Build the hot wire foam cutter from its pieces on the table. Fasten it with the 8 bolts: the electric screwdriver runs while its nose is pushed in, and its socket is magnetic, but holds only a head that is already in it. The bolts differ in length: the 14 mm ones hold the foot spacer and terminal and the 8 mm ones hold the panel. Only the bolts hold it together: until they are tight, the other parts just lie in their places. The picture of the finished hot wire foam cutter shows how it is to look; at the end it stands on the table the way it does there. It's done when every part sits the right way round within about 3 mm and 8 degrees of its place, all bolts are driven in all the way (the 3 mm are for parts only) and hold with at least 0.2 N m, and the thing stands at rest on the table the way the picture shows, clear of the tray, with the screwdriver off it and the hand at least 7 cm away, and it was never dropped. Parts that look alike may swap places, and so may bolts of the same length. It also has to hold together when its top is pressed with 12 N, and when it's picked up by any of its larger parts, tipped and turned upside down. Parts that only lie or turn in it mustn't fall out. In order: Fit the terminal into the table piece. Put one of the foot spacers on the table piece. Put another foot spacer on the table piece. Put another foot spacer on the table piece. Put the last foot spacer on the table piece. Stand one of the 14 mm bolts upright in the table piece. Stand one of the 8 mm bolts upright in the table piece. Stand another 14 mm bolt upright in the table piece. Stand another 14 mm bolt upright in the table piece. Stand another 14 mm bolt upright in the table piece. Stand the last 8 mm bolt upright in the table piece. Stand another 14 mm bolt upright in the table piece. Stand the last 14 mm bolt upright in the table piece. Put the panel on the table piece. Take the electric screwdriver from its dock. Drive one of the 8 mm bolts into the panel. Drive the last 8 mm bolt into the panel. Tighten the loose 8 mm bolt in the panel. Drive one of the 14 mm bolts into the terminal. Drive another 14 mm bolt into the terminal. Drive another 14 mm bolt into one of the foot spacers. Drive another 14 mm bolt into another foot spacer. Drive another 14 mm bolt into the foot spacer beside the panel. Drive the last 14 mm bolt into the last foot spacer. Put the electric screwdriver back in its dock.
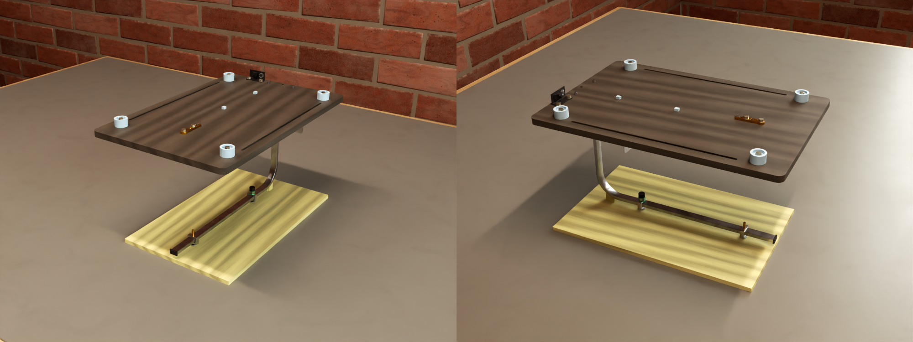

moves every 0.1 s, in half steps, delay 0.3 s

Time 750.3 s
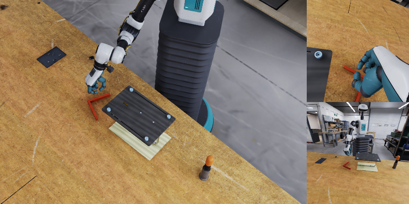C555 R450880534527596490413520455000t518536606i518558608m506543574r490540566l479539560e485858621

R445522584512528499500
R445522584512528501500
R445520584510528501500
R447522586510528501500
R447524586510528503500
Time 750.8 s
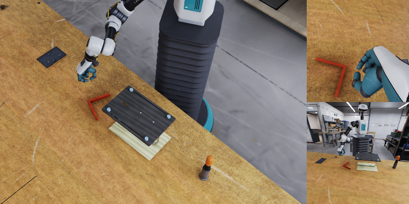C555 R436886556529595493406527479000t518536606i518558608m506543574r490540566l479539560e469847642

R447526586511528505500
R446526582509526505500
R447526584509526505500
R447524584509528507500
R447524586509528509500
